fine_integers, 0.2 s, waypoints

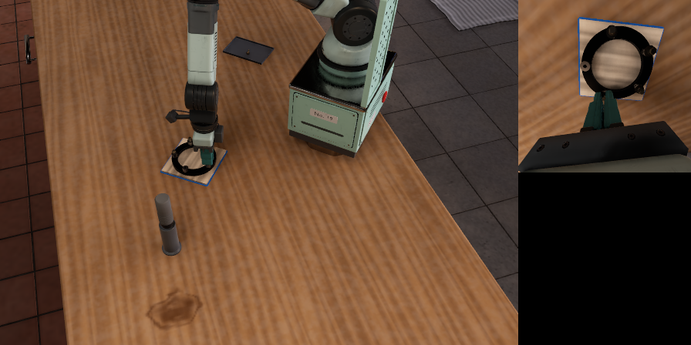R 250 299 810, 0 0 -100, 38 -93 0, 7. Camera -339 1163 1928, 30 -59 -75, -89 -45 0
25014,29931,80992,30817,6017,46,735

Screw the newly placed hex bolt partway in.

25026,29926,80793,31380,-654,42,574
